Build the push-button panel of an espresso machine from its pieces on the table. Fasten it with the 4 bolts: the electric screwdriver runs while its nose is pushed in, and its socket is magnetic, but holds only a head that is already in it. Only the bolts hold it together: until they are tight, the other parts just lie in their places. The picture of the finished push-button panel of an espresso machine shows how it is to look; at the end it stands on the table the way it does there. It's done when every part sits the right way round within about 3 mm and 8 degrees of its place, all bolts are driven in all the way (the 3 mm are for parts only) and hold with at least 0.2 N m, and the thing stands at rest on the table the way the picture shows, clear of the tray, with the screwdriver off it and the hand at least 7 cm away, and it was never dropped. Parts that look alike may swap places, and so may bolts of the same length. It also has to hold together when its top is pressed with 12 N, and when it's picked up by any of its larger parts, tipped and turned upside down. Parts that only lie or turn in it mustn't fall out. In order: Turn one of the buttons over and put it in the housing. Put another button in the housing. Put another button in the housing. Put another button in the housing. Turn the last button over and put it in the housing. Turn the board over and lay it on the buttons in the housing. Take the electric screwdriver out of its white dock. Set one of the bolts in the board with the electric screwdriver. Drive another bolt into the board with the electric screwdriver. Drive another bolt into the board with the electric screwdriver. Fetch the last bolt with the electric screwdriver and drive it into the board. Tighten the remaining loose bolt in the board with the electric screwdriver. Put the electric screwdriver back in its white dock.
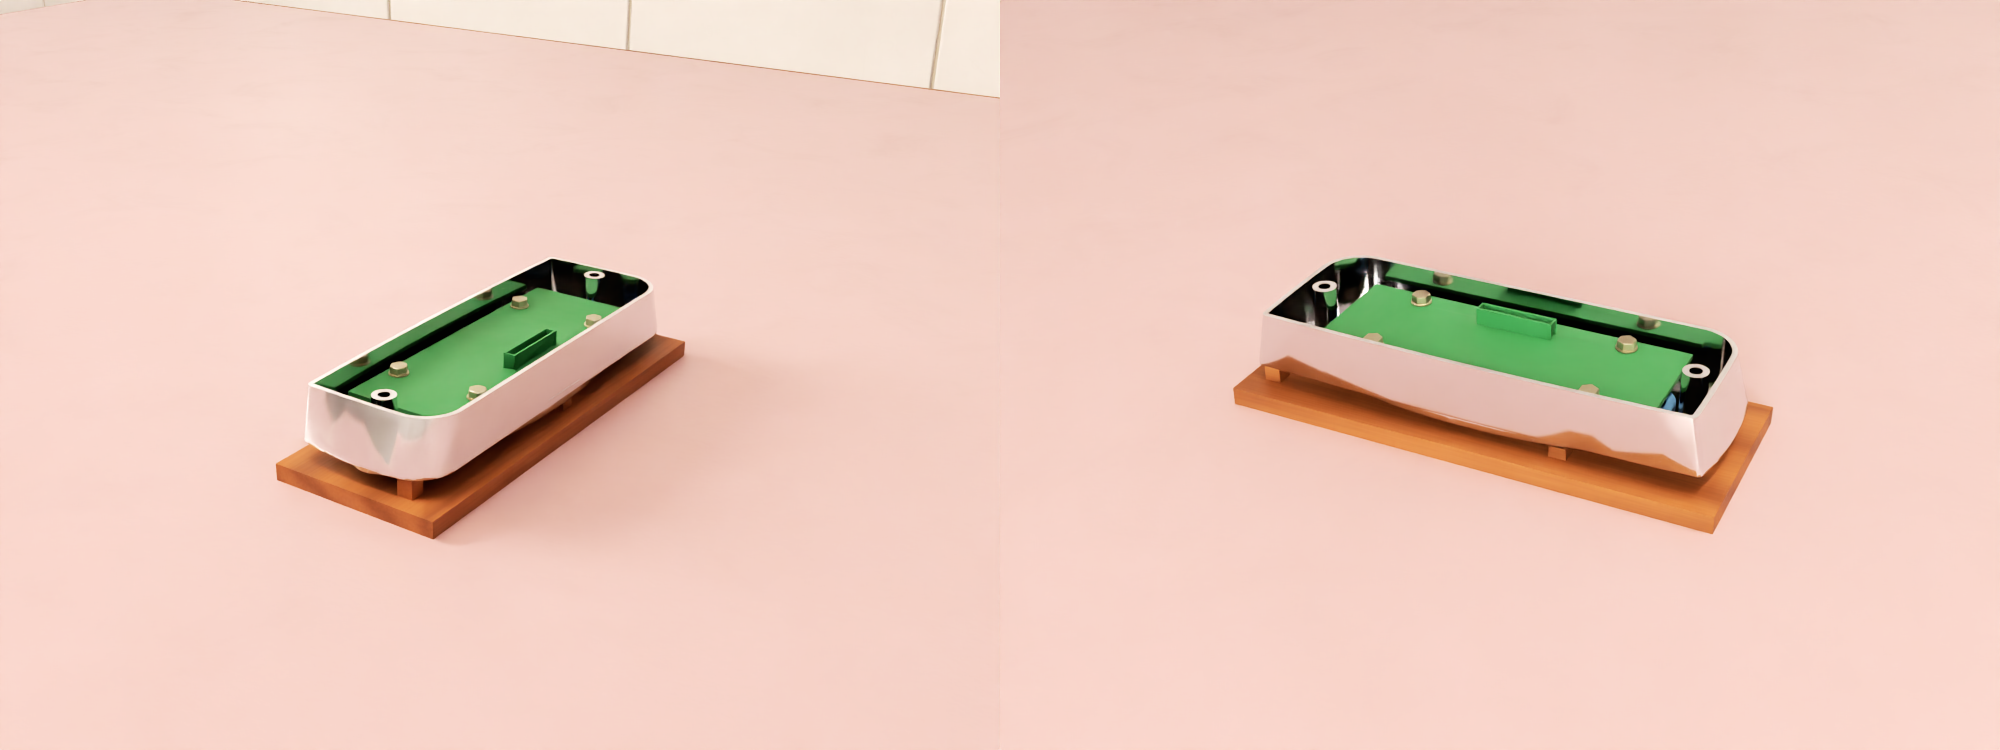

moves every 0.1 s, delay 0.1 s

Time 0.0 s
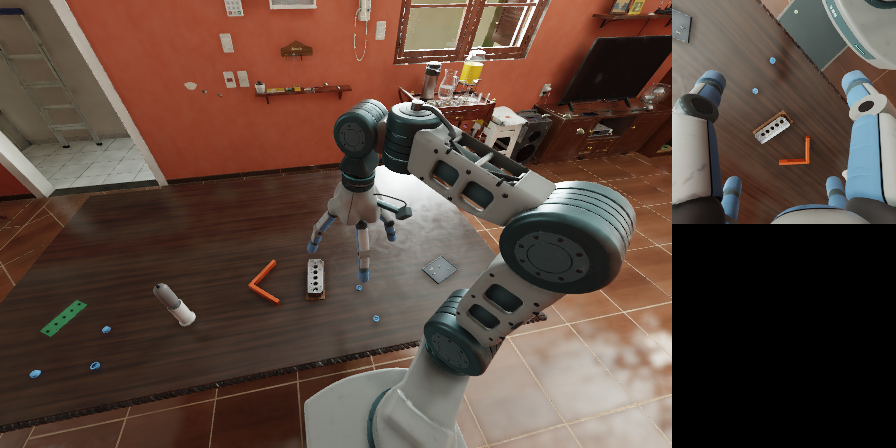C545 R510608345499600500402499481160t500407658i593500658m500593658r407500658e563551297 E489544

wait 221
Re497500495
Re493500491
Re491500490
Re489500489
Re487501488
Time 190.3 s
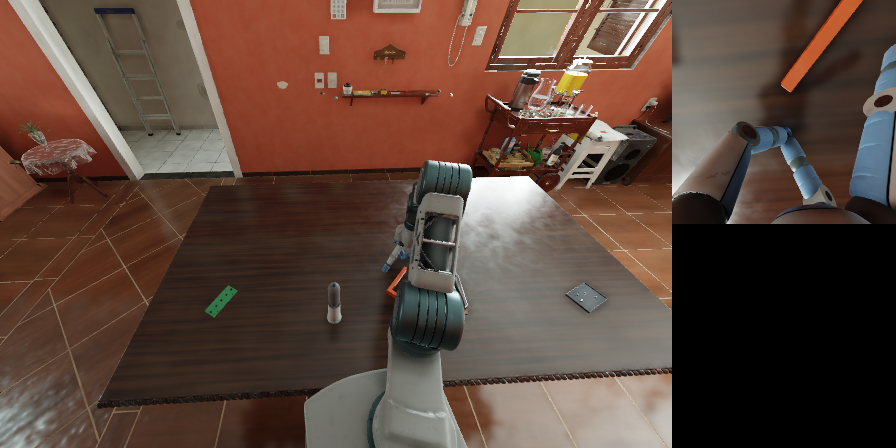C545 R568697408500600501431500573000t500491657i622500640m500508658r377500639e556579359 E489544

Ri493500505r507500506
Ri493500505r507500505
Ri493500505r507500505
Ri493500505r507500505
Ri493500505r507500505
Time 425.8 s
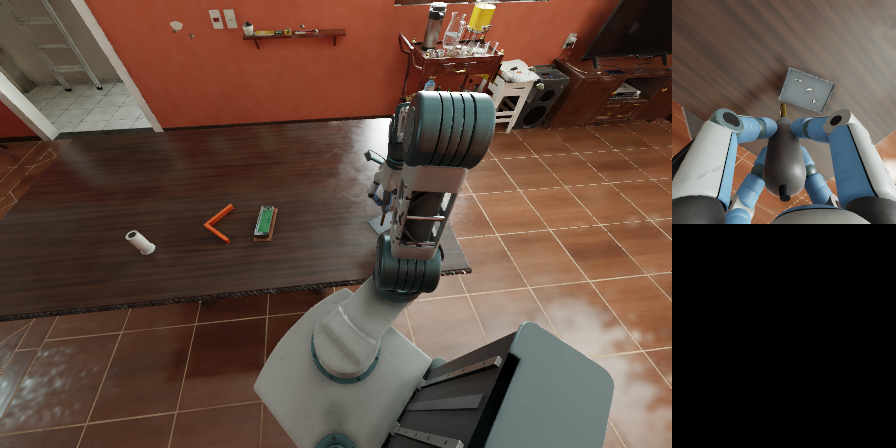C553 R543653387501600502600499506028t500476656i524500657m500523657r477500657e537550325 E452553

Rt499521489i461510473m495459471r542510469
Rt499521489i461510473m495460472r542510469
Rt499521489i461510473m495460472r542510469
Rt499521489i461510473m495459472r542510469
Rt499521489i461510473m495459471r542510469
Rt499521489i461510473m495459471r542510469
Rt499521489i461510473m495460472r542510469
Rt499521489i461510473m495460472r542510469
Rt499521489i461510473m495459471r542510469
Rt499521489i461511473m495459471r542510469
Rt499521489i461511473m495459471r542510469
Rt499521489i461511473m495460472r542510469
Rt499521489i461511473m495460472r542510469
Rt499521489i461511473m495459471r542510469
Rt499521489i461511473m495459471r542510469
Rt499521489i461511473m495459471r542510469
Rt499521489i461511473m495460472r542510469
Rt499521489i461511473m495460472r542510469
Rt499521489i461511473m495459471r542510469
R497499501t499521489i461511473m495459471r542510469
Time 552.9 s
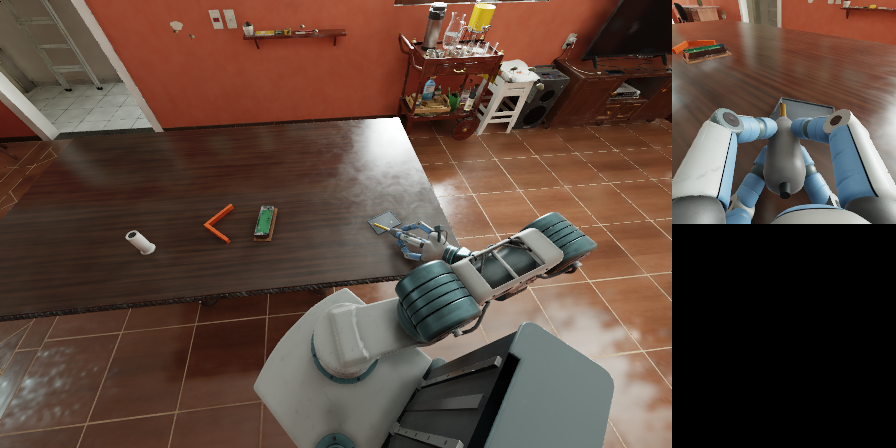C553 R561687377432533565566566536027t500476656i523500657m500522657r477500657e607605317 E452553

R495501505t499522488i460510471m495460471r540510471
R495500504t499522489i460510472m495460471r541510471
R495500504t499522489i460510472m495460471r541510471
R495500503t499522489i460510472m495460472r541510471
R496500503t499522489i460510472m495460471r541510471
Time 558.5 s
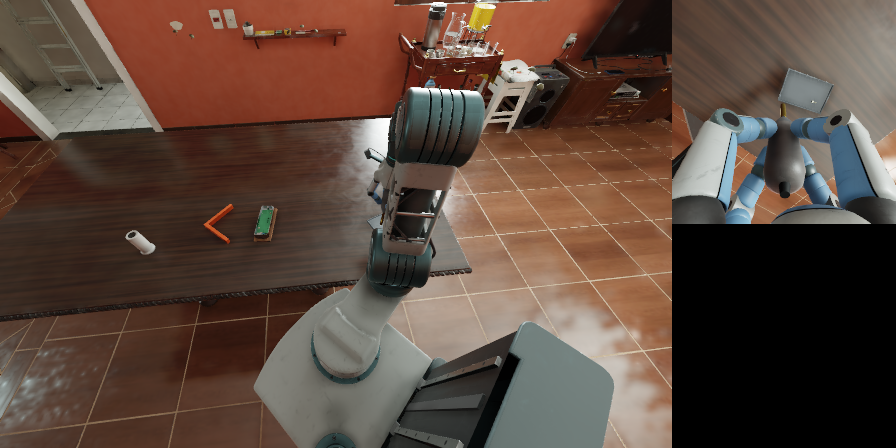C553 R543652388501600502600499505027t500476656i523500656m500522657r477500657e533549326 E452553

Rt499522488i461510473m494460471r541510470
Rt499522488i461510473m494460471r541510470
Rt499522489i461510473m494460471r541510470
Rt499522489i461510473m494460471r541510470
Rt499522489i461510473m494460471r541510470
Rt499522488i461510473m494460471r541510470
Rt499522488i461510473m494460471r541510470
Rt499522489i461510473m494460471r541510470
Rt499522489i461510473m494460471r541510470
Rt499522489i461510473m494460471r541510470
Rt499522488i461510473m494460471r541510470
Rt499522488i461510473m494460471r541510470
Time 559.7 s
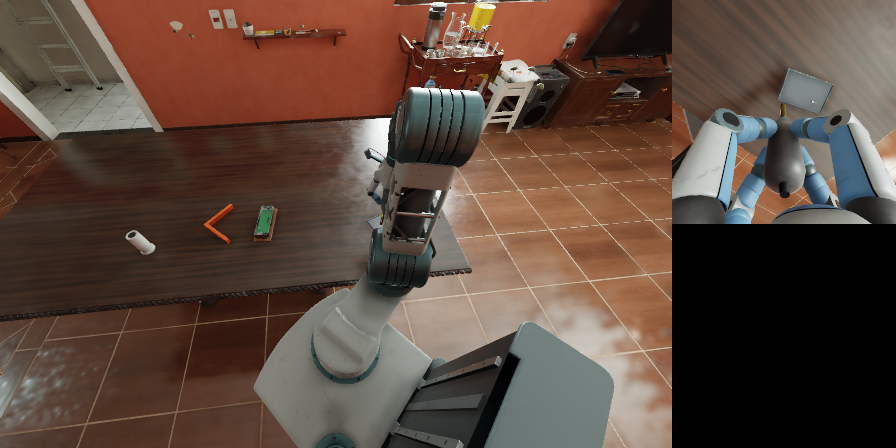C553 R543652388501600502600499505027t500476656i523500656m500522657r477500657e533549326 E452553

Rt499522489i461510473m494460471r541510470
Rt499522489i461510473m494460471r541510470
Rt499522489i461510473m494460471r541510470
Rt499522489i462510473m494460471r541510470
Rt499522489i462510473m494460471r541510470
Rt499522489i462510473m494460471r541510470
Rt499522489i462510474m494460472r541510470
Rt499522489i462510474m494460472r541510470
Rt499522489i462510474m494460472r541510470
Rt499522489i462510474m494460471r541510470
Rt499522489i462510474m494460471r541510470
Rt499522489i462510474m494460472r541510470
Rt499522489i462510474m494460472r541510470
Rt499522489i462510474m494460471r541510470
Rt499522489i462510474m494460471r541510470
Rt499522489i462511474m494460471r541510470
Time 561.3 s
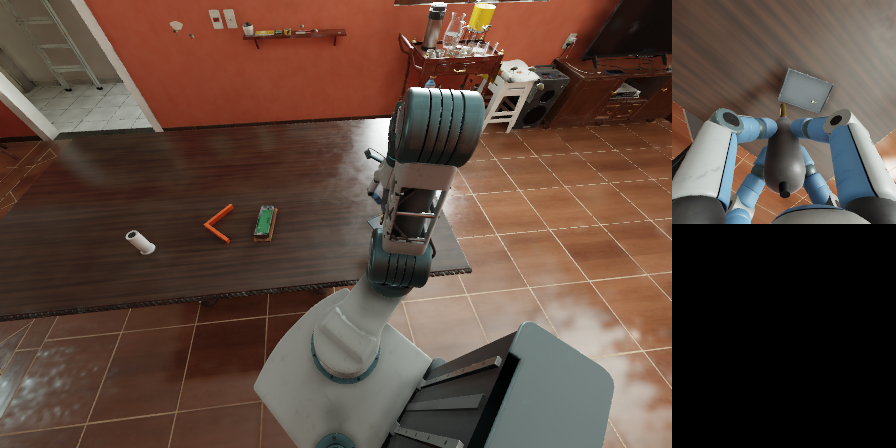C553 R543652388501600502600499505027t500476656i524500656m500522657r477500657e533549326 E452553

Rt499522489i462511474m494460472r541510470
Rt499522489i462511474m494460472r541510470
Rt499522489i462511474m494460471r541510470
Rt499522489i462511474m494460471r542510470
Rt499522489i462511474m494460471r541510470
Rt499522489i462511474m494460471r541510470
Rt499522489i462511474m494460471r541510470
Rt499522489i462511474m494460472r541510470
Rt499522489i462511474m494460472r542510470
Rt499522489i462511474m494460471r542510470
Rt499522489i462511474m494460471r541510470
Rt499522489i462511474m494460471r541510470
Rt499522489i462511474m494460471r541510470
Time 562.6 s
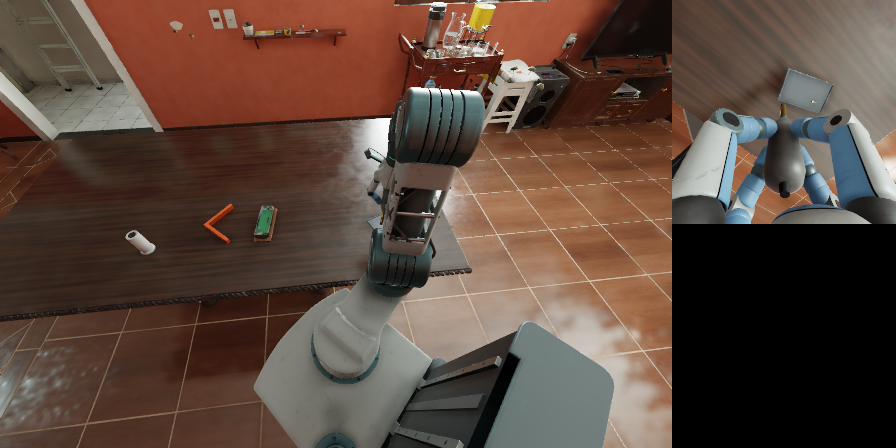C553 R543652388501600502600499505027t500476656i524500656m500522657r477500657e533549326 E452553

Rt499522489i462511474m494460472r542510470
Rt499522489i462511474m494460472r542510470
Rt499522489i462511474m494460471r541510470
Rt499522489i462511474m494460471r541510470
Rt499522489i462511474m494460471r541510470
Rt499522489i462511474m494460471r542510470
Rt499522489i462511474m494460472r542510470
Rt499522489i462511474m494460471r541510470
Rt499522489i462511474m494460471r541510470
Rt499522489i462511474m494460471r541510470
Rt499522489i462511474m494460471r542510469
Rt499522489i462511474m494460471r542510469
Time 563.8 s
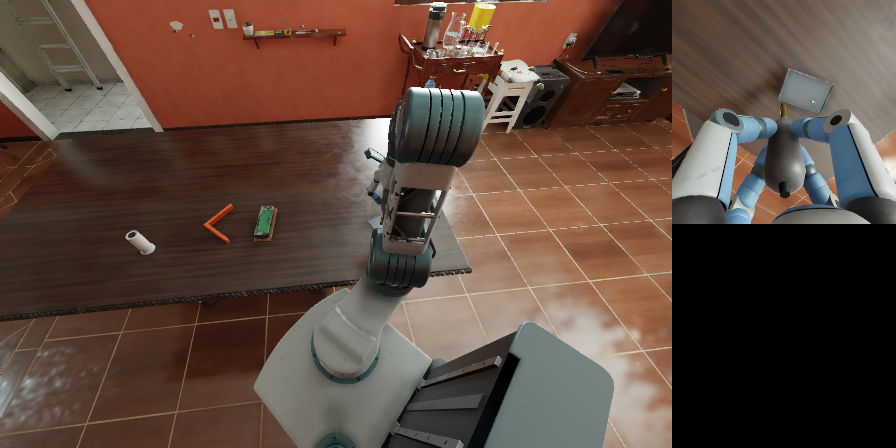C553 R543652388501600502600499505027t500476656i524500656m500522657r477500657e533549326 E452553

Rt499522489i462511474m494460471r541510470
Rt499522489i462511474m494460471r541510470
Rt499522489i462511474m494460471r541510470
Rt499522489i462511474m494460471r542510469
Rt499521489i462511474m494460471r542510469
Rt499521489i462511474m494460471r541510470
Rt499522489i462511474m494460471r541510470
R499499500500499500500t499522489i462511474m494460471r541510470
R493498501500494500500t499522489i462511474m494460471r542510469
R485497502499488500500t499521489i462511474m494460471r542510469
R474496505499480500500t499521489i462511474m494460471r541510470
R467496508499475500500t499522489i462511474m494460471r541510470
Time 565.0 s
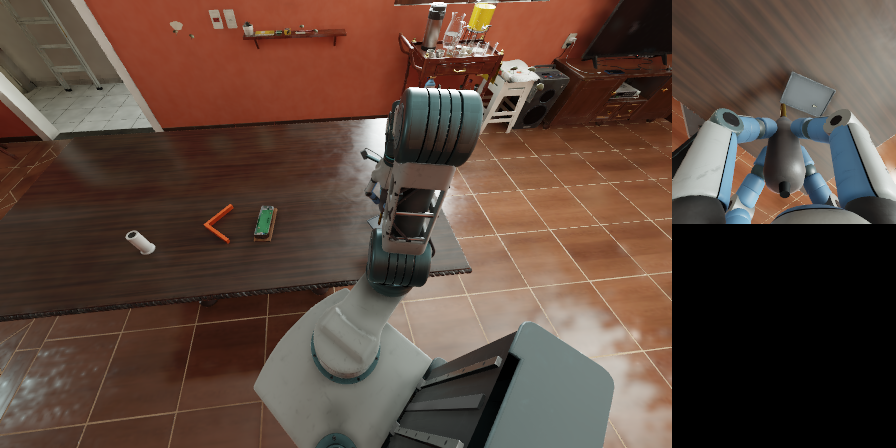C553 R538652389501600502598499517027t500476656i524500656m500522657r477500657e532549327 E452553

R464497508499472500500t499522489i462511474m494460471r541510470
R463499507499471501500t499522489i462511474m494460471r542510469e493502508
R462499507500471501500t499521489i462511474m494460471r542510469
R463499506500471500500t499521489i462511474m494460471r541510470
R462498507500471500500t499521489i462511474m494460471r541510470
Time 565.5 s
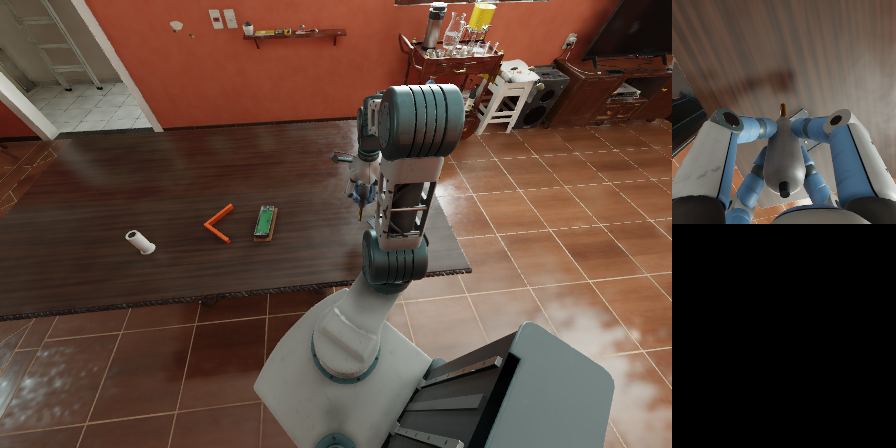C553 R521651393500600500580500560027t500476656i524500656m500522657r477500657e528550330 E452553

R462499506500471501500t499522489i462511474m494460471r541510470
R463500506500471501500t499522489i462511474m494460471r542510469
R462500507501471500500t499521489i462511474m494460471r542510469
R462500507500471500500t499521489i462511474m494460471r541510470
R462500506500471500500t499521489i462511474m494460471r541510470
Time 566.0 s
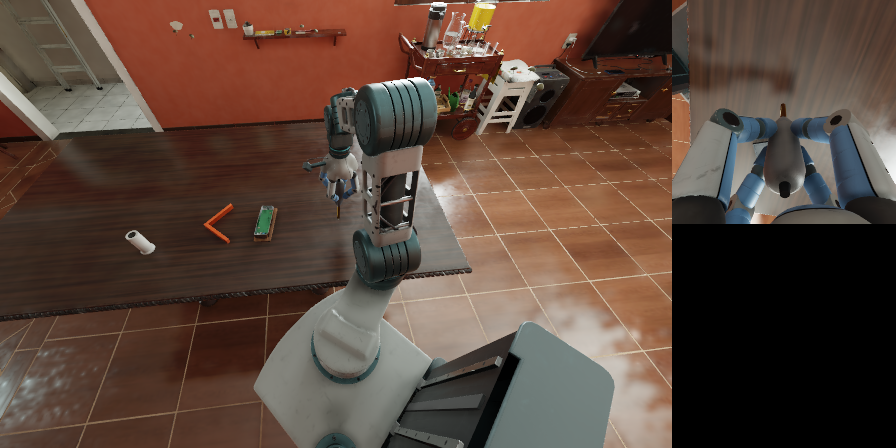C553 R499651397500600501533499594027t500476656i524500656m500522656r477500657e518551337 E452553

R462500506500471500500t499521489i462511474m494460471r541510470
R461499507501471501500t499521489i462511474m494460471r542510469
R462498508500472501500t499521489i462511474m494459471r542510469
R464498508500472500500t499521489i462511475m494459471r541510470
R464498507500471500500t499521489i462511474m494460471r541510470
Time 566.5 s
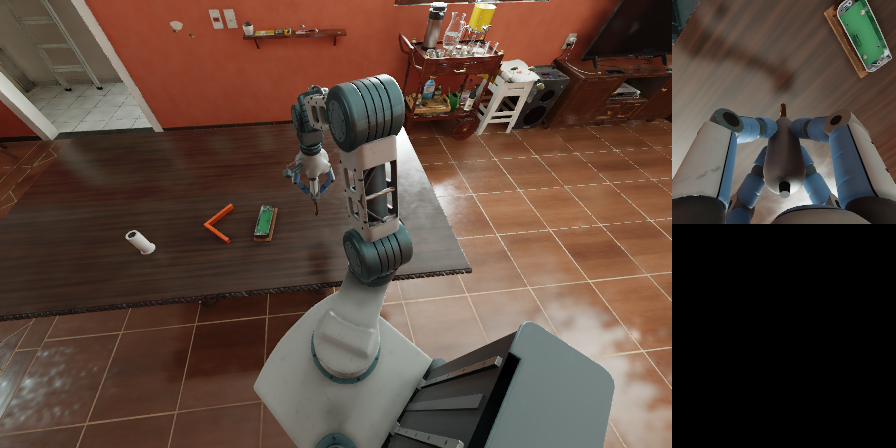C553 R479651400499600500480500598027t500476656i524500656m500522657r477500657e508554344 E452553

R464498505501471500500t499521489i462511475m494460472r541510470
R464498504501471500500t499521489i462511474m494460471r542510469
R463499504500471500500t499521489i462511474m494460471r542510469
R463499505500471500500t499521489i462511474m494460471r542510469e480511511
R464499506500471500500t499521489i462511474m494460471r541510470
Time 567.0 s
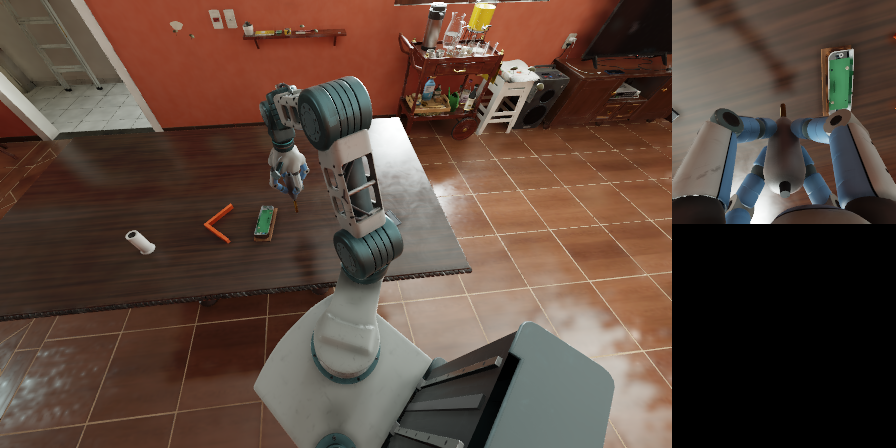C553 R459651403500600500433500574027t500476656i524500657m500522656r477500657e496558349 E452553

R464499506501471501500t499521489i462511474m494460471r541510470
R462500505501471501500t499521489i462511474m494460471r542510469
R465501501504472501500t499521489i462511474m494460471r542510469
R470502496509473502500t499521489i462511474m494460471r542510469
R476504490514475503500t499521489i462511474m494460471r541510470
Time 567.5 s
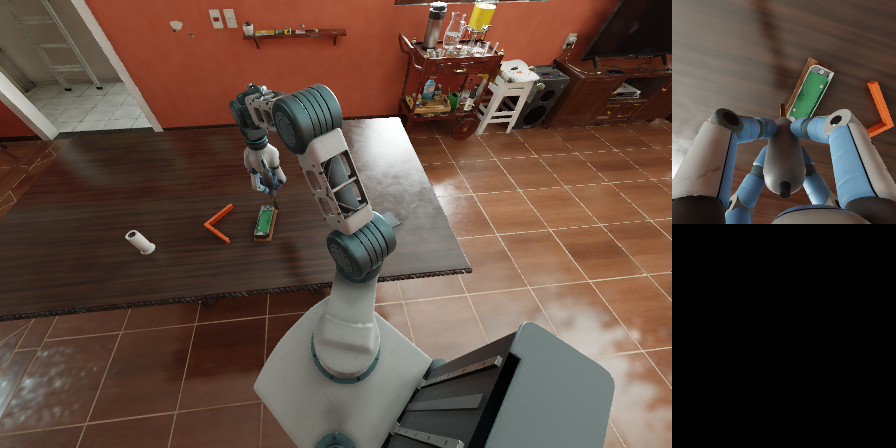C553 R442651405499600502406498535027t500476656i524500657m500522656r477500657e487562352 E452553

R481507486516478504500t499521489i462511474m494460471r541510470
R488510486514483504500t499521489i462511474m494460471r542510469
R493511489511488504500t499521489i462511474m494460471r542510469
R497508495506494502500t499521489i462511474m494460471r542510469
R499502498t499521489i462511474m494460471r542510469
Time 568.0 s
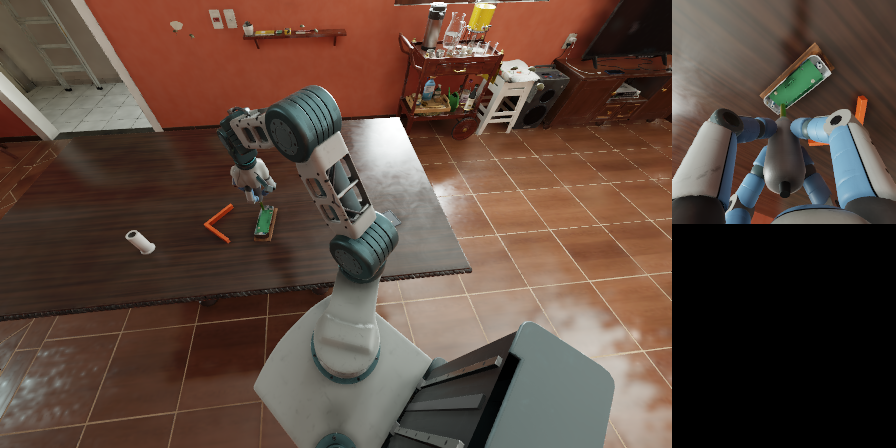C553 R432656400488596525401488496027t500476656i524500657m500522656r477500657e488559343 E452553

Rt499521489i462511474m494460471r542510469
Rt499521489i462511474m494460471r542510469
Rt499521489i462511474m494460471r542510469
Rt499521489i462511474m494460471r542510469
Rt499521489i462511474m494460471r542510469
Rt499521489i462511474m494460471r542510469
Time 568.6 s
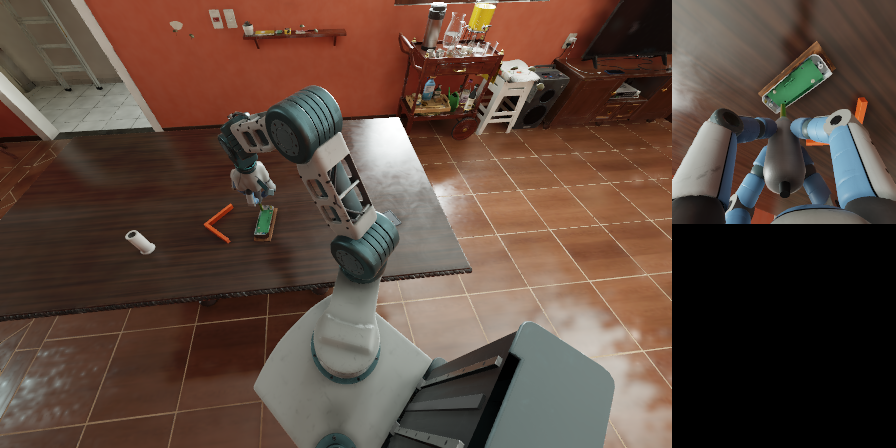C553 R432657400488596525401489496027t500476656i524500657m500522656r477500657e488559343 E452553

Rt499521489i462511474m494460471r542510469
Rt499521489i462511474m494460471r542510469
Rt499521489i462511474m494460471r542510469
Rt499521489i462511474m494460471r542510469
Rt499521489i462511474m494460471r542510469
Rt499521489i462511474m494460471r542510469
Rt499521489i462511474m494460471r542510469
Rt499521489i462511474m494460471r542510469
Rt499521489i462511474m494460471r542510469
Rt499521489i462511474m494460471r542510469
Rt499521489i462511474m494460471r542510469
Rt499521489i462511474m494460471r542510469
Rt499521489i462511474m494460471r542510469
Rt499521489i462511474m494460471r542510469
Rt499521489i462511474m494460471r542510469
Rt499521489i462511474m494460471r542510469
Rt499521489i462511474m494460471r542510469
Rt499521489i462511474m494460471r542510469
Rt499521489i462511474m494460471r542510469
Rt499521489i462511474m494460471r542510469
Rt499521489i462511474m494460471r542510469
Rt499521489i462511474m494460471r542510469
Rt499521489i462511474m494460471r542510469
Rt499521489i462511474m494460471r542510469
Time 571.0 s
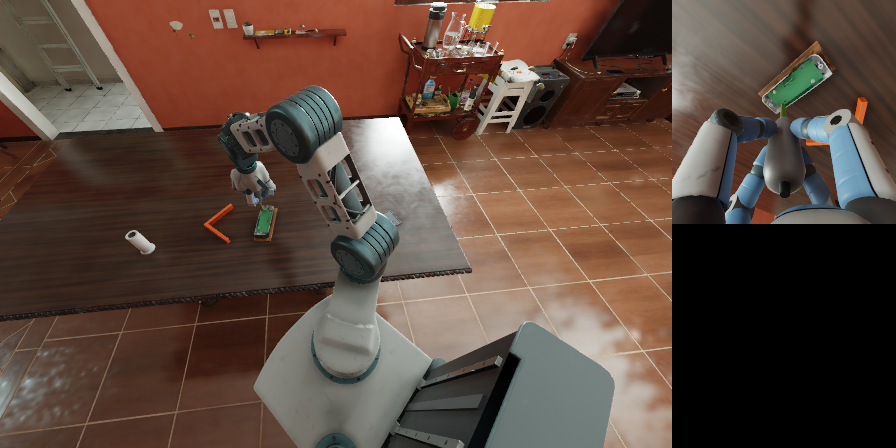C553 R432657400488596525401489496027t500476656i524500657m500522656r477500657e488559343 E452553

Rt499521489i462511474m494460471r542510469
Rt499521489i462511474m494460471r542510469
Rt499521489i462511474m494460471r542510469
Rt499521489i462511474m494460471r542510469
Rt499521489i462511474m494460471r542510469
R499501499t499521489i462511474m494460471r542510469
R498504498t499521489i462511474m494460471r542510469
R498505497t499521489i462511474m494460471r542510469
R499503498t499521489i462511474m494460471r542510469
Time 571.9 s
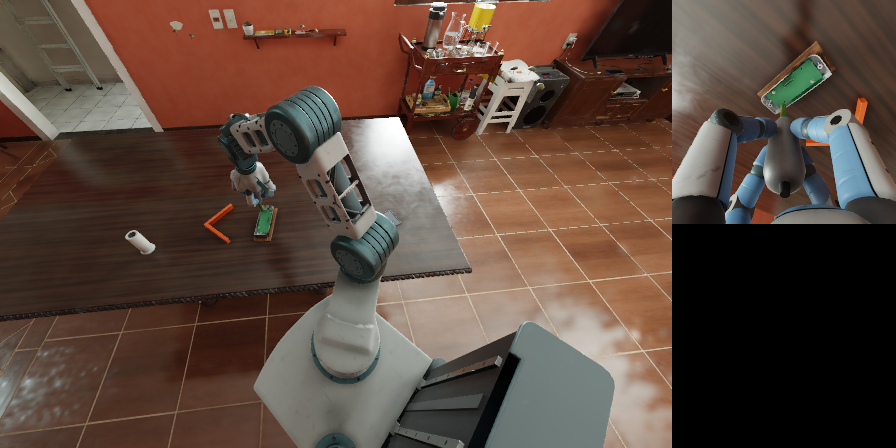C553 R432658399488596525401489496027t500476656i524500657m500522656r477500657e487559343 E452553

R500502499t499521489i462511474m494460471r542510469
R500502500t499521489i462511474m494460471r542510469
Rt499521489i462511474m494460471r542510469
R500500499t499521489i462511475m494460472r541510470
R500500498t499521489i462511474m494460471r542510469
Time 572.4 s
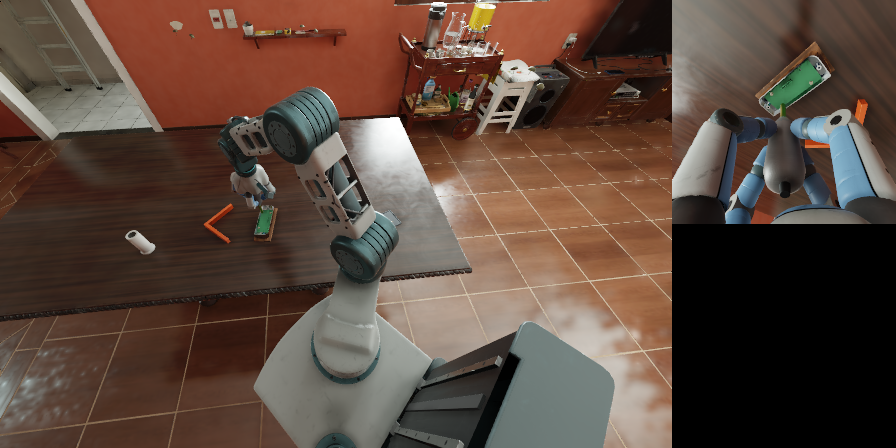C553 R431659399488596525401488496027t500476656i524500657m500522656r477500657e486559343 E452553

R500500498t499521489i462511474m494460471r542510469
Rt499521489i462511474m494459470r542510469
Rt499521489i462511474m494459470r541510469
Rt499521489i462511474m494460471r541510469
R500500500t499521489i462511474m494460471r542510469
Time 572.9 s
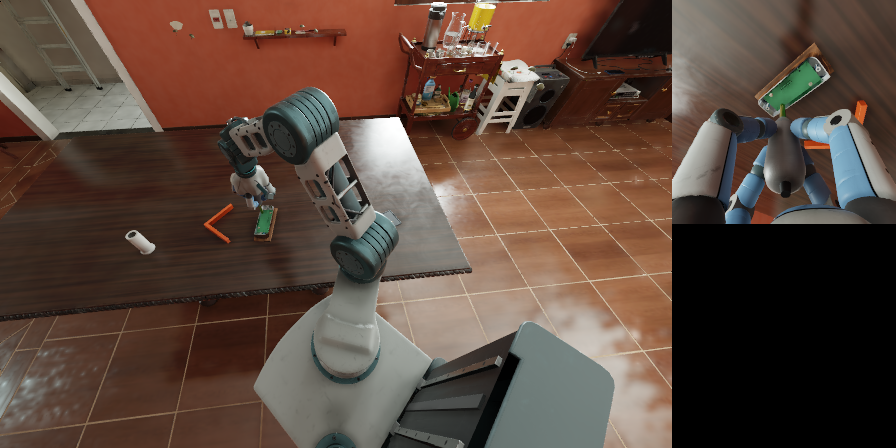C553 R432660398488596525401489496027t500476656i524500657m500522656r477500657e486559343 E452553

R500499501t499521489i462511474m494460471r541510469
Rt499521489i462511474m494460471r541510470
Rt499521489i462511475m494460471r541510470
R500499500t499521489i462511474m494460470r542510469
Rt499521489i462511474m494460470r542510469
Rt499521489i462511474m494460471r541510469
Rt499521489i462511475m494460471r541510470
Rt499521489i462511474m494460471r541510469
Rt499521489i462511474m494460470r542510469
Rt499521489i462511474m494460470r542510469
Rt499521489i462511475m494460471r541510470
Rt499521489i462511475m494460471r541510470
Rt499521489i462511474m494460471r542510469
Rt499521489i462511475m494459471r542510469
Rt499521489i462511474m494459470r542510469
Rt499521489i462511474m494460471r541510469
Rt499521489i462511474m494460471r541510469
Rt499521489i462511474m494460471r541510469
Rt499521489i462511474m494460471r542510469
Rt499521489i462511474m494460471r542510469
Rt499521489i462511474m494460471r541510469
Rt499521489i462511475m494460471r541510470
Rt499521489i462511474m494460471r541510469
Rt499521489i462511474m494460471r542510469
Rt499521489i462511474m494460471r542510469
Rt499521489i462511474m494460471r541510469
Rt499521489i462511475m494460471r541510470
Rt499521489i462511474m494460471r541510469
Rt499521489i462511474m494460471r542510469
Rt499521489i462511474m494460471r542510469
Rt499521489i462511474m494460471r541510469
Rt499521489i462511475m494460471r541510470
Rt499521489i462511474m494460471r541510469
Rt499521489i462511474m494460471r542510469
Rt499521489i462511474m494460471r542510469
Rt499521489i462511474m494460471r541510469
Rt499521489i462511474m494460471r541510469
Rt499521489i462511474m494460471r541510469
Rt499521489i462511474m494460471r542510469
Rt499521489i462511474m494460471r542510469
Rt499521489i462511474m494460471r541510469
R500500500t499521489i462511474m494460471r541510469
Rt499521489i462511474m494460471r541510469
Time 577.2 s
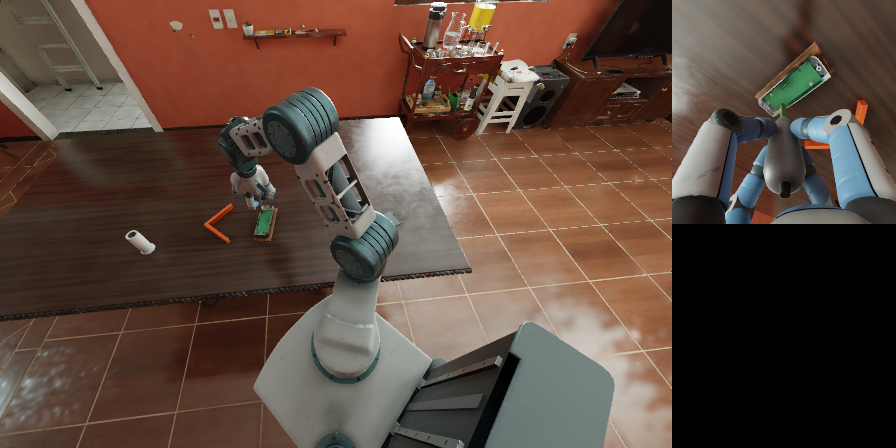C553 R432660399488596525401489496027t500476656i524500657m500522656r477500656e486559343 E452553

R499501500t499521489i462511474m494460471r542510469
R500501500t499521489i462511474m494460471r542510469
R499500501498500500500t499521489i462511474m494460471r541510469
R498499504495500499500t499521489i462511474m494460471r541510470
R497498508492499497500t499521489i462511474m494460471r541510470
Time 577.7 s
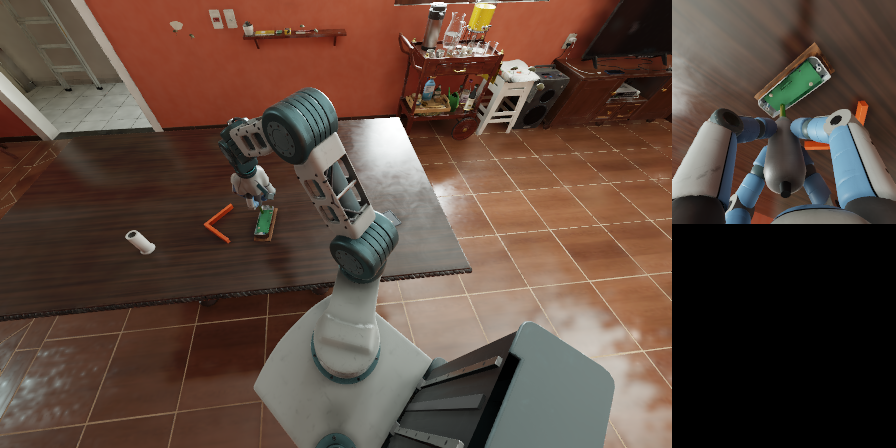C553 R431660399488596524401489496027t500476656i524500657m500522656r477500656e486560344 E452553

R497498510491499496500t499521489i462511474m494460471r540510471
R496499512491500496500t499521489i462511474m494460471r540510471
R496500513491500497500t499521489i462511474m494460471r540510471
R494501514491500497500t499521489i462511474m494461472r540510471
R495501514491500496500t499521489i462511474m494460471r540510470
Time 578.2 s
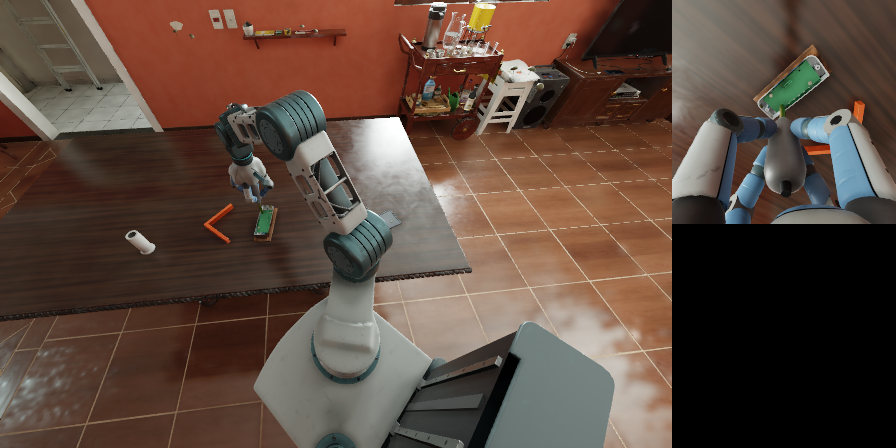C553 R429659404494599509400494496027t500476656i524500657m500522656r477500656e480565352 E452553

R496501511493500497500t499521489i462511474m494460471r541510470
R498502506t499521489i462511474m494460471r541510470
Rt499521489i462511474m494460471r541510470
Rt499521489i462511474m494460471r541510470
Rt499521489i462511474m494460471r541510470
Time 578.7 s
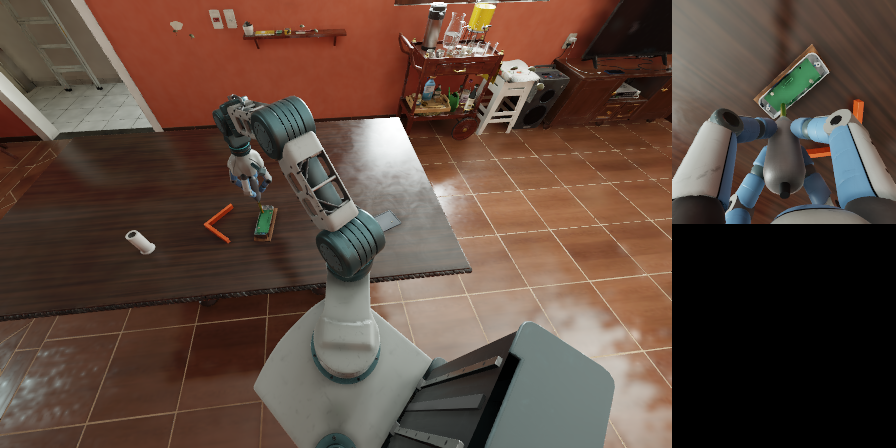C553 R428659408498600500400498497027t500476656i524500657m500522656r477500656e475570359 E452553

Rt499521489i462511474m494460471r541510470
Rt499521489i462511474m494460471r541510470
Rt499521489i462511474m494460471r541510470
Rt499521489i462511474m494460471r541510470
Rt499521489i462511474m494460471r541510470
Rt499521489i462511474m494460471r541510470
Rt499521489i462511474m494460471r541510470
Rt499521489i462511474m494460471r541510470
Rt499521489i462511474m494460471r541510470
Rt499521489i462511474m494460471r541510470
Rt499521489i462511474m494460471r541510470
Rt499521489i462511474m494460471r541510470
Rt499521489i462511474m494460471r541510470
Rt499521489i462511474m494460471r541510470
Rt499521489i462511474m494460471r541510470
Rt499521489i462511474m494460471r541510470
Rt499521489i462511474m494460471r541510470
Rt499521489i462511474m494460471r541510470
Rt499521489i462511474m494460471r541510470
Rt499521489i462511474m494460471r541510470
Rt499521489i462511474m494460471r541510470
Rt499521489i462511474m494460471r541510470
Rt499521489i462511474m494460471r541510470
Rt499521489i462511474m494460471r541510470
Rt499521489i462511474m494460471r541510470
Rt499521489i462511474m494460471r541510470
Rt499521489i462511474m494460471r541510470
Rt499521489i462511474m494460471r541510470
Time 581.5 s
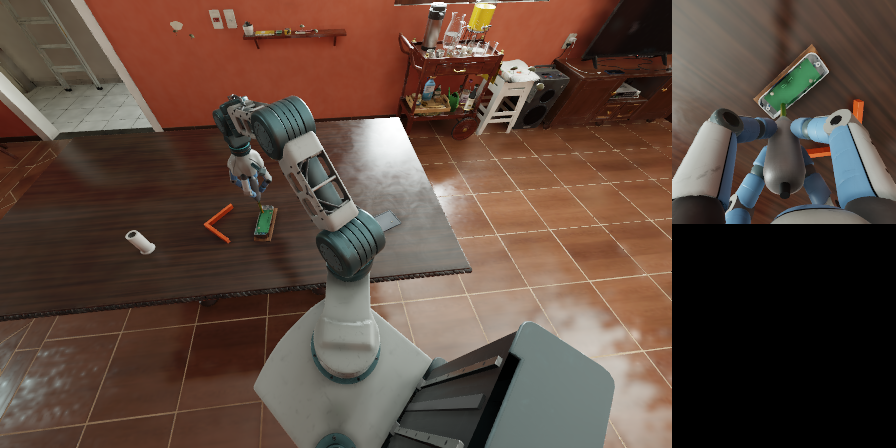C553 R428659408498600500400498497027t500476656i524500657m500522656r477500656e475570359 E452553

Rt499521489i462511474m494460471r541510470
Rt499521489i462511474m494460471r541510470
Rt499521489i462511474m494460471r541510470
Rt499521489i462511474m494460471r541510470
Rt499521489i462511474m494460471r541510470
Rt499521490i462511475m494460472r541510470
Rt499521490i462511475m494460472r541510470
R500502499t499521489i462511474m494460471r541510469
R500503499501500500500t499521489i462511474m494460471r541510469
R500504499t499521489i462511474m494460471r541510470
R500504499t499521489i462511474m494460471r541510470
R500504499t499521489i462511474m494460471r541510470
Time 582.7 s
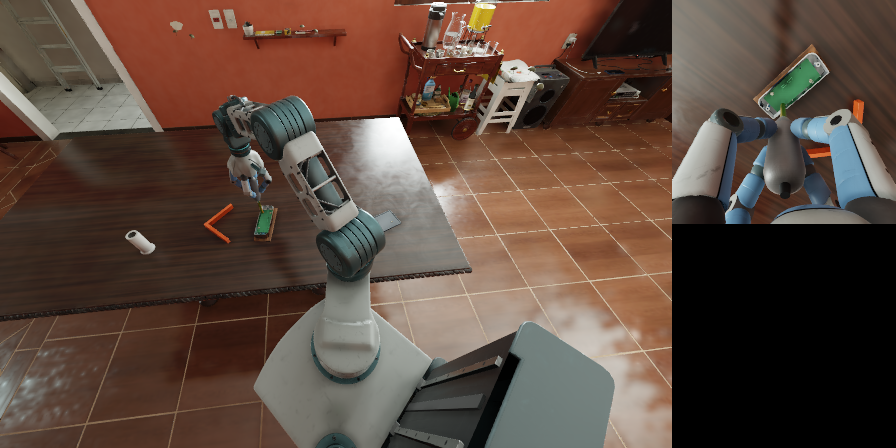C553 R428660408498600500400498497027t500476656i524500657m500522656r477500656e475570359 E452553

R500504500t499521489i462511474m494460471r541510470
R500504500t499521490i462511475m494460472r540510471
Rt499521490i462511475m494460472r540510471
Rt499521489i462511474m494460471r541510470
Rt499521489i462511474m494460471r541510470
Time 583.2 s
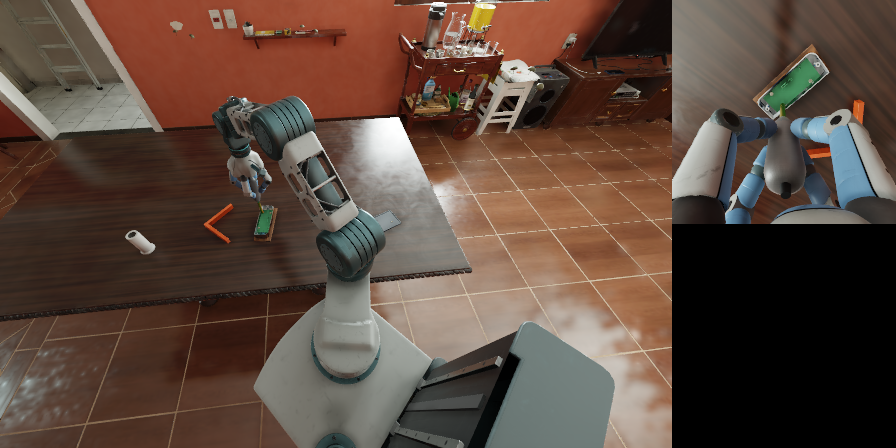C553 R428660408498600500400498497027t500476656i524500657m500522657r477500656e475570359 E452553

Rt499521489i462511474m494460471r541510470
Rt499521489i462511474m494460471r540510470
Rt499521489i462511474m494460471r540510470
Rt499521489i462511474m494460471r541510470
Rt499521489i462511474m494460471r541510470
